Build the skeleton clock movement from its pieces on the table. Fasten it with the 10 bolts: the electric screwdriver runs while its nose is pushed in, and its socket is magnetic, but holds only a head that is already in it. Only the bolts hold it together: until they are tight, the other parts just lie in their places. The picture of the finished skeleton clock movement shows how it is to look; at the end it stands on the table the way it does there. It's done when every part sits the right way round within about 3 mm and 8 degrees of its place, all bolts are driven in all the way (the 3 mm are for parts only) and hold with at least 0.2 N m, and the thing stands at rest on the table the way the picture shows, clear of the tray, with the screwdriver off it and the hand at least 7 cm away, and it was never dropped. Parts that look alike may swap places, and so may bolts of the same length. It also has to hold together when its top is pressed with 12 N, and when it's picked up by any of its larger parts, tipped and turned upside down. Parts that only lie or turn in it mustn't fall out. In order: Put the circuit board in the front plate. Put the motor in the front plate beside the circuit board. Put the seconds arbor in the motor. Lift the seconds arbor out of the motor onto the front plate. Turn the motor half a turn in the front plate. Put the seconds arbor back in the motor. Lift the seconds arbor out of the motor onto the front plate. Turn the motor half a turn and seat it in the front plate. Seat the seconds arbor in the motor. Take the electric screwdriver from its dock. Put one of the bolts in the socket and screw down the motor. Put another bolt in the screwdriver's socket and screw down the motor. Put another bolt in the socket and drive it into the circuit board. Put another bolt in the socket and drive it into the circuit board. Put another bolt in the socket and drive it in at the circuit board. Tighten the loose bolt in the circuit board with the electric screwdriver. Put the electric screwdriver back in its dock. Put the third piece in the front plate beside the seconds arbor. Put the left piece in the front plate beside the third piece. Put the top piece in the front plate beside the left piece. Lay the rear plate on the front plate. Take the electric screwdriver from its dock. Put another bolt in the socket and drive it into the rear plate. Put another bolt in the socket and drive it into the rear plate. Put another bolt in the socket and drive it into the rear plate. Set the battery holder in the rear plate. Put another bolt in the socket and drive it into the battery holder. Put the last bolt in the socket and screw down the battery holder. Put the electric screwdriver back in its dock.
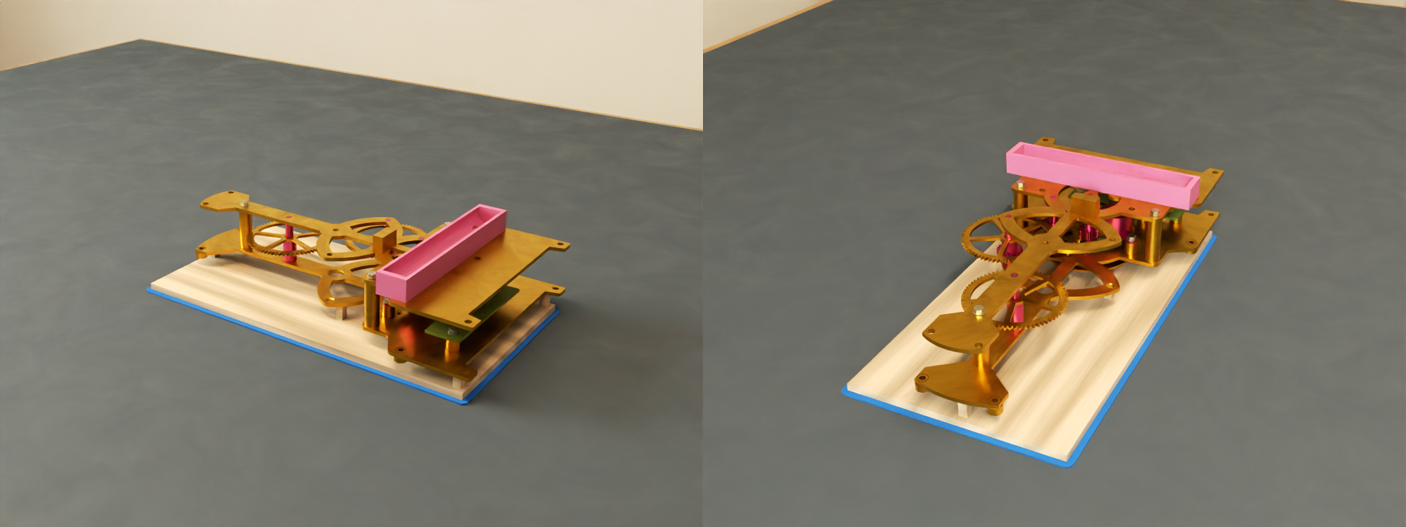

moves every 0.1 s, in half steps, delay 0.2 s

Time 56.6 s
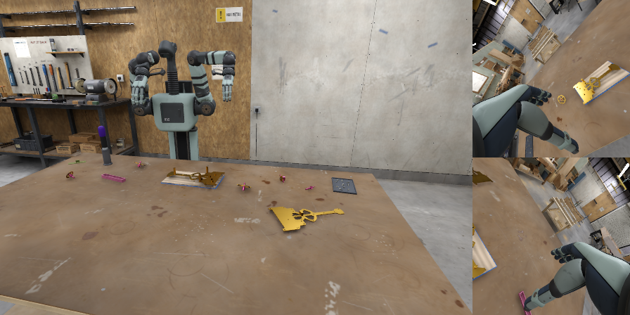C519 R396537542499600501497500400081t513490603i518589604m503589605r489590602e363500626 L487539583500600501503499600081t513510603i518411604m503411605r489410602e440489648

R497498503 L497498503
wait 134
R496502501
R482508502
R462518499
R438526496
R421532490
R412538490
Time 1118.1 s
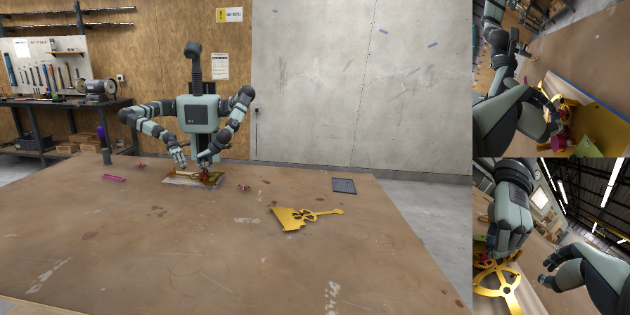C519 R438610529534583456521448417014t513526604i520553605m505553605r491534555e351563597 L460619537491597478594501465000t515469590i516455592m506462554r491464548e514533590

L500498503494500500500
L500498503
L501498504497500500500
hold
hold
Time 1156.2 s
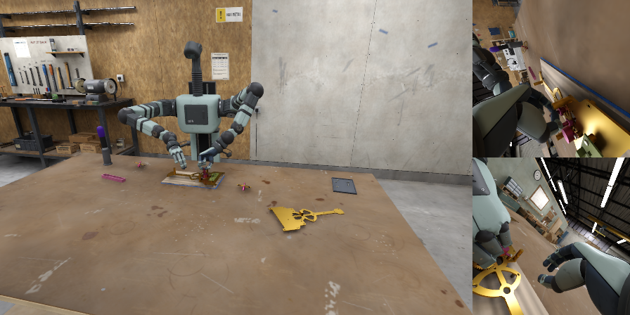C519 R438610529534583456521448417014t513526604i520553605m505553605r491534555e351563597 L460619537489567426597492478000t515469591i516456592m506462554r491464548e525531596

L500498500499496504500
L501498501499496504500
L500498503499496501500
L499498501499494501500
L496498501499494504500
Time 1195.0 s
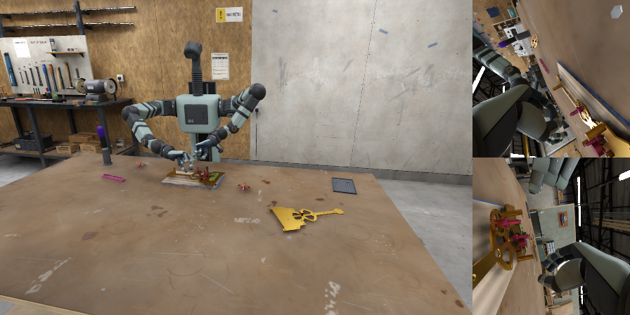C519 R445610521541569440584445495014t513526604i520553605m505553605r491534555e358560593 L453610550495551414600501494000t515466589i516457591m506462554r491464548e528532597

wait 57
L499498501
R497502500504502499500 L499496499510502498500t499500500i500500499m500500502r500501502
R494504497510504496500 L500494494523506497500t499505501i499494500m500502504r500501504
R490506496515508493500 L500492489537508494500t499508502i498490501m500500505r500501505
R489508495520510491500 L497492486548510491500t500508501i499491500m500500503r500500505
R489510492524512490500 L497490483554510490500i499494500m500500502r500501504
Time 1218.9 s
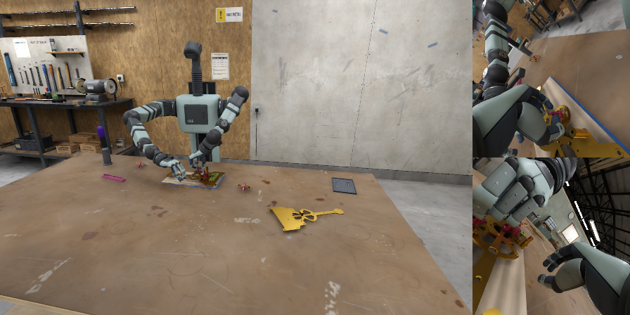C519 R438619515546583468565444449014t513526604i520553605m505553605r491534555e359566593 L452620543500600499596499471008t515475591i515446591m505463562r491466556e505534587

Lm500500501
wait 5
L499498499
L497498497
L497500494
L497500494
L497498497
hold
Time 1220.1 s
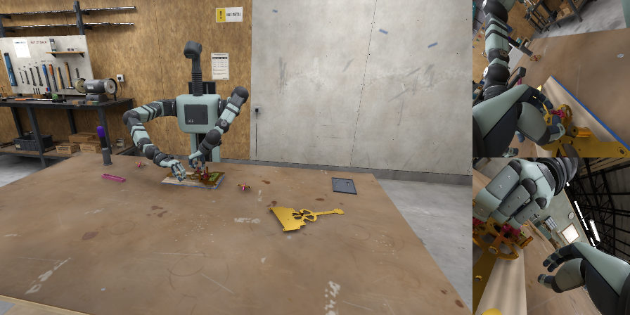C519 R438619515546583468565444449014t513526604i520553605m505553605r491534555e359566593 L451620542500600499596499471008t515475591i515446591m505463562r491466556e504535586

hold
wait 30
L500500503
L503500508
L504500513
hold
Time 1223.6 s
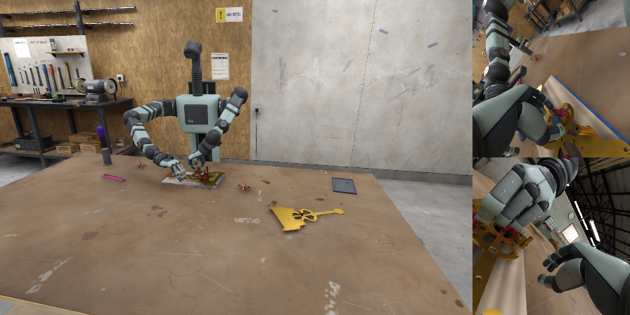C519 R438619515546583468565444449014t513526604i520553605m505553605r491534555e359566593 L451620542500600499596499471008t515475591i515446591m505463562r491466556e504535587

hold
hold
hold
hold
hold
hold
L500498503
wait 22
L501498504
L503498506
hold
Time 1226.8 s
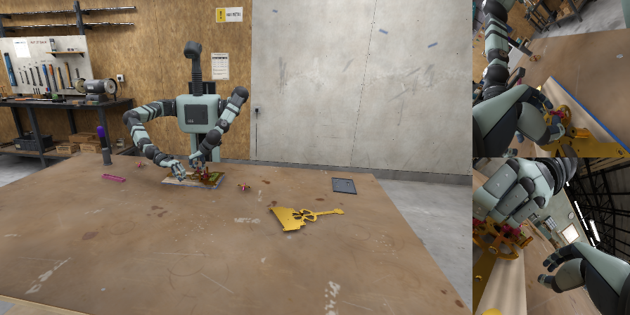C519 R438619515546583468565444449014t513526604i520553605m505553605r491534555e359566593 L451620543500600499596499471008t515475591i515446591m505463562r491466556e505535587

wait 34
Li500501500
Lt500496500i500504501
Lt500495500
Li501505500
Li501506500
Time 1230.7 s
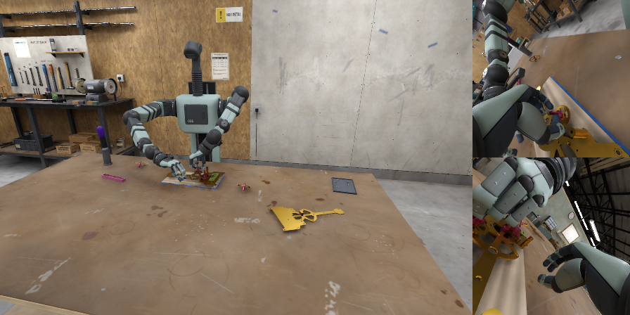C519 R438619515546583468565444449014t513526604i520553605m505553605r491534555e359566593 L452620543500600499596499471002t515471591i515449592m505463562r491466556e505534587

Lt500498500i501506500
Lt500497499i501505499
Lt500501499i500502499
Lt500498498i500504497m500500499r500500499
Lt500497498m500500497r500500497
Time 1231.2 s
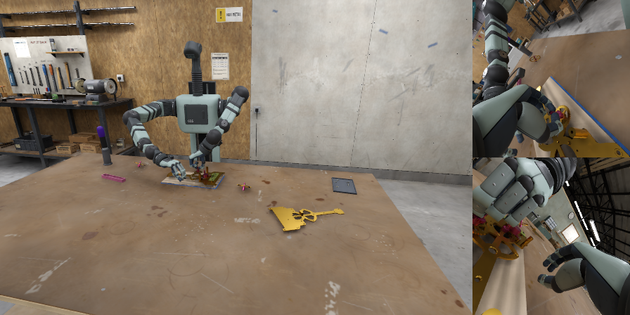C519 R438619515546583468565444449014t513526604i520553605m505553605r491534555e359566593 L452620543500600499596499471000t515470591i516454593m505463562r491466556e505534587

Lt501495498i501505498
Lm500500497
Lm500500497r500500498
Lt500496498r500500498
Lm500500497r500500498
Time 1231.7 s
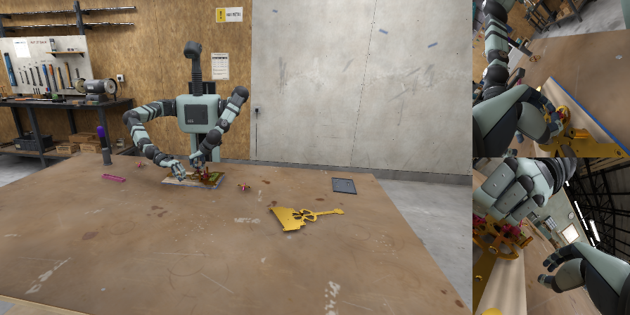C519 R438619515546583468565444449014t513526604i520553605m505553605r491534555e359566593 L452620543500600499596499471000t515470590i516455592m505463557r491466551e505534587

Li501505497r500500498
Lm500500498r500499498
hold
Lr500499499
Lm500499499r500499499
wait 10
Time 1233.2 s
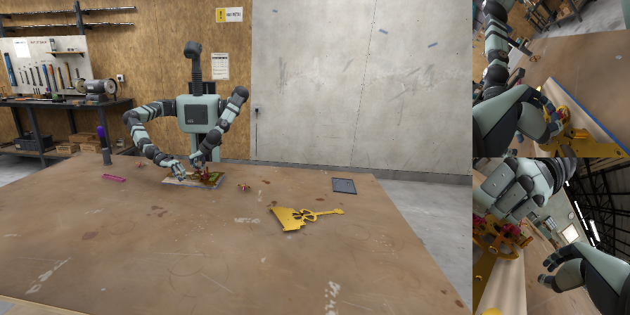C519 R438619515546583468565444449014t513526604i520553605m505553605r491534555e359566593 L452620543500600499596499471000t515470590i516455592m505462554r491464548e505534587

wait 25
Lt499497499
hold
Lt500498499i500502498
Lt501500500i500499500
hold
Lt500502500i500498501
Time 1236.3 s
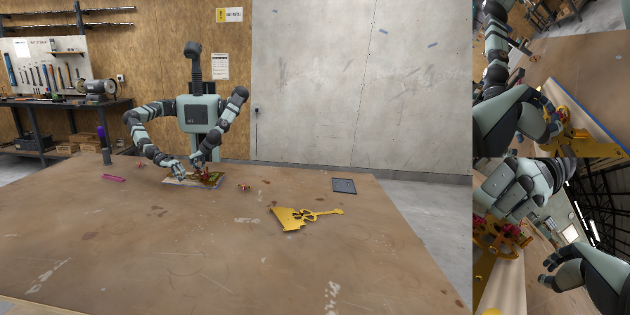C519 R438619515546583468565444449014t513526604i520553605m505553605r491534555e359566593 L452620543500600499596499471000t515469590i516455591m505462554r491464548e505534587

Lt500504500i500496500m500501502r500501502
Lt499505500i499493500m500501504r500501504
Lm500500505r500501505
Lt499501500i499497500m500500505r500501504
Lt500499500m500500504r500501503
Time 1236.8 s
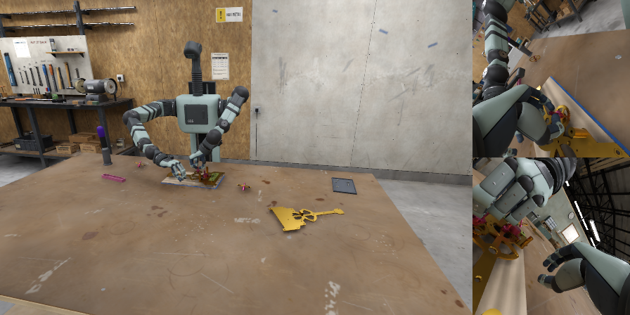C519 R438619515546583468565444449014t513526604i520553605m505553605r491534555e359566593 L452620543500600499596499471006t515474590i515448592m505463558r491466552e505534587

Lr500500502
hold
Lm500500501
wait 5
L500498500
hold
hold
hold
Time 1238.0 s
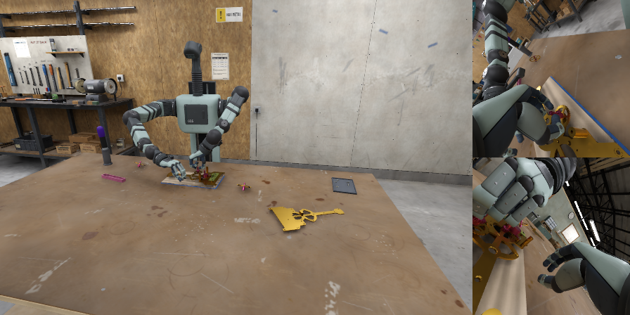C519 R438619515546583468565444449014t513526604i520553605m505553605r491534555e359566593 L452620543500600499596499471005t515473590i515448592m505463562r491466555e505534587

hold
hold
hold
hold
hold
hold
hold
hold
hold
hold
hold
hold
hold
hold
hold
hold
hold
hold
hold
hold
hold
hold
hold
hold
hold
hold
hold
hold
hold
hold
hold
hold
hold
hold
L499498501
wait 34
Li500501500
Lt500497500i501504500
Lt500496500i501506500
Lt500496500i501506500
Lt500497500i500506499
Lt500499500i500503499
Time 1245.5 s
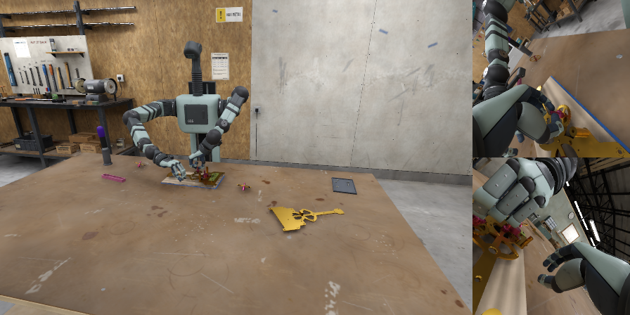C519 R438619515546583468565444449014t513526604i520553605m505553605r491534555e359566593 L452620543500600499596499471000t515470591i516453592m505463562r491466555e505534587

Lt500500498i500502498
Lt501497497i501503497m500500497r500500497
Li501503498
Li501504499
Lm500500497r500500498
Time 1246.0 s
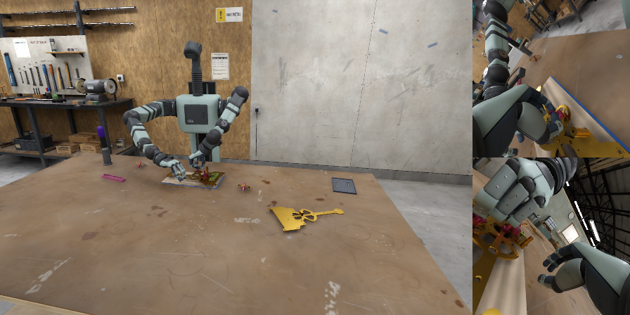C519 R438619515546583468565444449014t513526604i520553605m505553605r491534555e359566593 L452620543500600499596499471000t515470589i516454591m505463560r491466553e505535587

Lt500497499r500500498
Lm500500497r500500498
Lm500500497r500500498
Lt500496499r500499498
hold
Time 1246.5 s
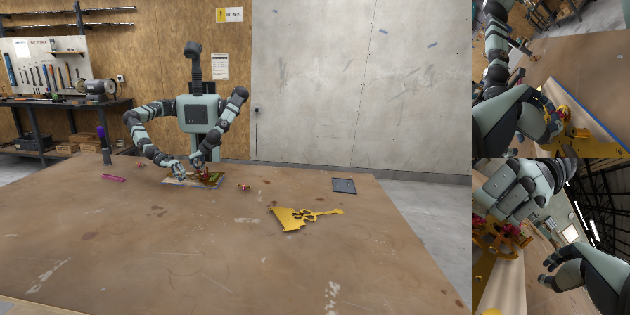C519 R438619515546583468565444449014t513526604i520553605m505553605r491534555e359566593 L452620543500600499596499471000t515470590i516455592m506463556r491466550e505535587

Lr500499499
hold
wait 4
Li500504497
hold
hold
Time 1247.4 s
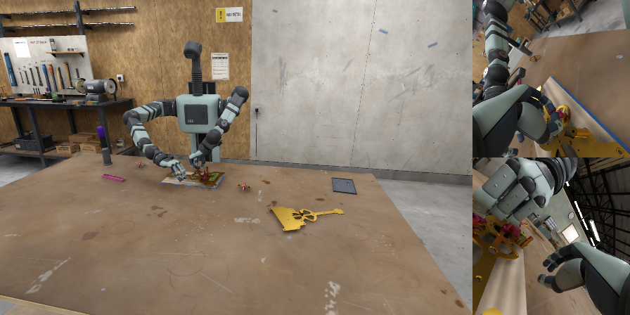C519 R438619515546583468565444449014t513526604i520553605m505553605r491534555e359566593 L452620543500600499596499471000t515470590i516455592m506463555r491465548e505534587

Li501504498
hold
hold
hold
hold
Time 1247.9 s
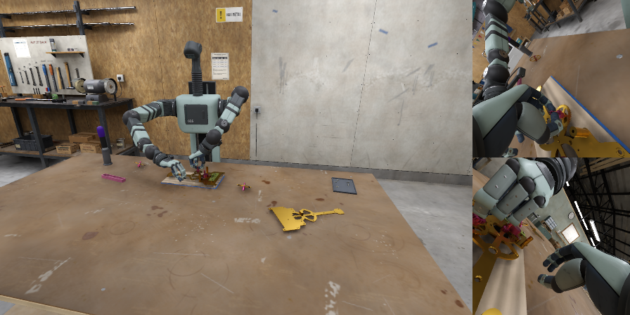C519 R438619515546583468565444449014t513526604i520553605m505553605r491534555e359566593 L452620543500600499596499471000t515470590i516455592m506463555r491465548e505535587

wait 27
L501496501
L501494501
L501490501
L503490500
L504494499500498500500
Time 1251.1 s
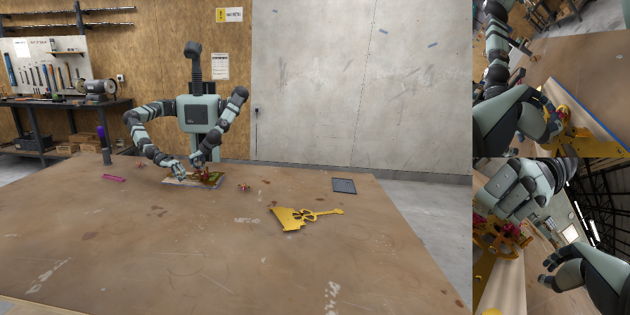C519 R438619515546583468565444449014t513526604i520553605m505553605r491534555e359566593 L452619543500600499596499471000t515470590i516455592m506463555r491465548e505534587

L507498496500496500500
L511498491500494500500
L514498491500492500500
L514500491500492500500
L515500493499492499500
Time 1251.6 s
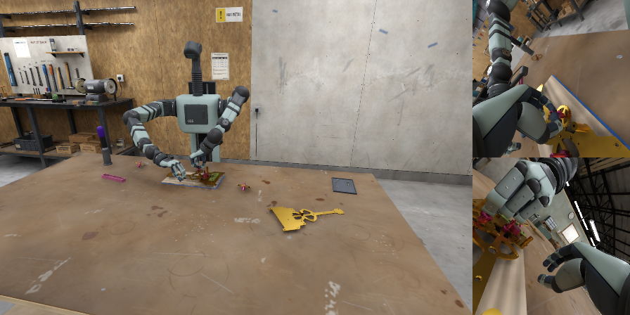C519 R438619515546583468565444449014t513526604i520553605m505553605r491534555e359566593 L454618541500600499597499475000t515470590i516455592m506463555r491465548e507534587

L517500491499494499500
L515498493500496500500
L511498497
L510498498500498500500
L507500498
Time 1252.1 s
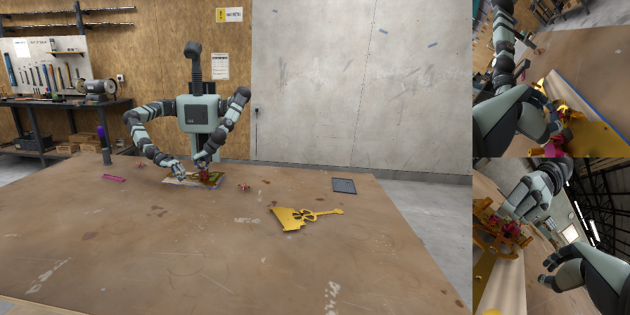C519 R438619515546583468565444449014t513526604i520553605m505553605r491534555e359566593 L458619538501600499598499480000t515470590i516455592m506463555r491465548e508535588

L506498500
hold
L500498503
hold
hold
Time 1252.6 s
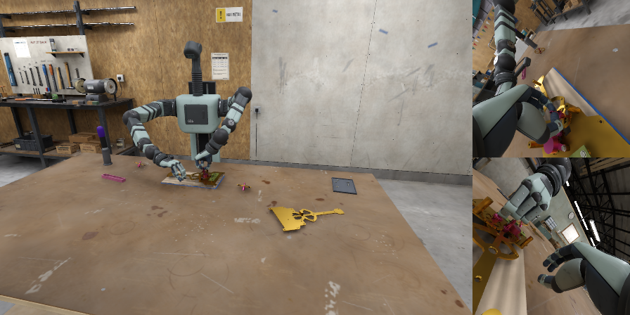C519 R438619515546583468565444449014t513526604i520553605m505553605r491534555e359566593 L459619537501600499598499481000t515470590i516455592m506463555r491465548e509535588

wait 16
Lt501496498
hold
hold
hold
hold
hold
hold
hold
hold
hold
hold
hold
hold
hold
hold
hold
L500498503499498501500
hold
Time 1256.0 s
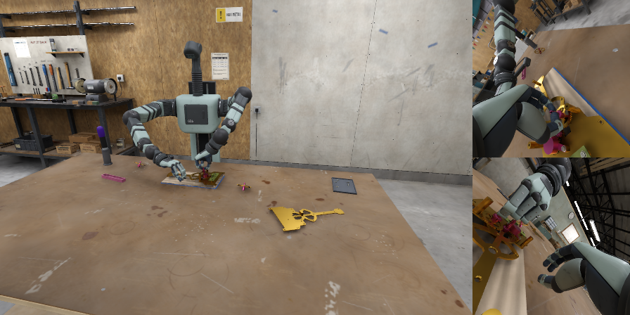C519 R438619515546583468565444449014t513526604i520553605m505553605r491534555e359566593 L459619537501600499598499481000t515470590i516455592m506463555r491465548e509535588

L500498500500498503500
L500500500501496504500
L501500501501496504500
L501500504500496506500
L500500503
